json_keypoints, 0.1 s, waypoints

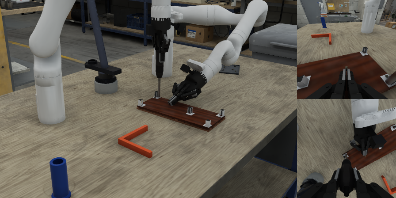R 250 55 194, 0 0 -100, 87 -48 0, 28. L 340 32 36, -23 -86 -46, -97 26 0, 2. Camera 1074 -1027 571, -58 72 -38, 77 63 1
{"right": {"points": [250.2, 54.5, 313.7, 229.4, 66.2, 193.6, 271.5, 42.9, 193.7]}, "left": {"points": [367.0, 134.8, 91.9, 329.3, 34.8, 36.3, 350.2, 29.3, 36.3]}}

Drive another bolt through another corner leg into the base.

{"right": {"points": [262.3, 52.6, 348.7, 253.6, 57.1, 228.7, 271.2, 47.5, 228.7]}, "left": {"points": [367.4, 135.3, 95.1, 330.6, 35.1, 39.4, 350.0, 30.0, 39.3]}}
